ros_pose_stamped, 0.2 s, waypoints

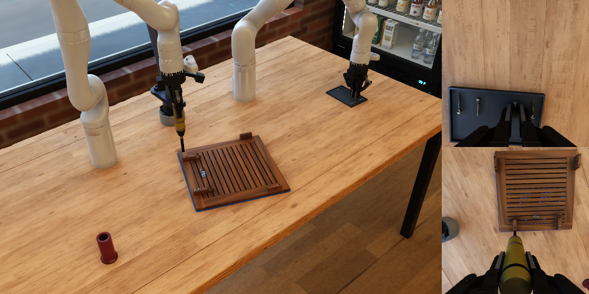R 259 -122 988, 2 1 -100, 91 -42 2, 33. L 372 667 788, 3 0 -100, 100 2 3, 11. Camera 1337 -752 1770, -64 47 -61, 62 79 -4
right_pose: {position: {x: 0.2591, y: -0.1219, z: 0.9877}, orientation: {x: 0.842, y: 0.540, z: 0.012, w: 0.003}}
right_gripper: {position: 0.0327}
left_pose: {position: {x: 0.3724, y: 0.6670, z: 0.7884}, orientation: {x: 0.701, y: 0.713, z: 0.008, w: 0.012}}
left_gripper: {position: 0.0105}

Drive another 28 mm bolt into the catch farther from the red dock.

right_gripper: {position: 0.0230}
left_pose: {position: {x: 0.3722, y: 0.6671, z: 0.7874}, orientation: {x: 0.701, y: 0.713, z: 0.009, w: 0.012}}
left_gripper: {position: 0.0000}
